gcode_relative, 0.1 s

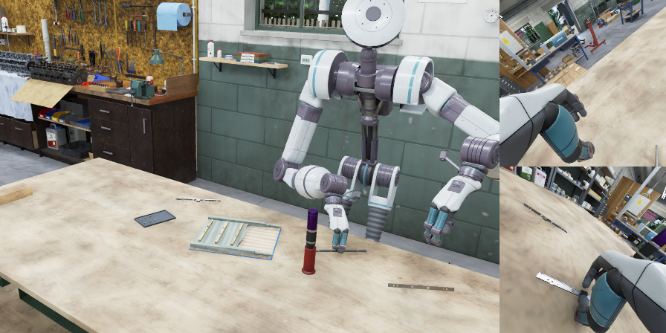R 489 110 766, 6 4 -100, 87 49 7, 8, tips 24 38 133, 27 78 136, 8 54 93. L 685 477 1033, -3 -2 -100, -98 21 3, 57, tips 22 -19 153, 33 -96 155, 9 -96 155. Base. Camera 1919 647 1608, -79 -52 -33, -56 83 3

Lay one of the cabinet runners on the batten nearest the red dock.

T1 G91 G1 X-0.1 Y-0.4 Z-2.5 A0.0 B0.0 C0.0 S7.4
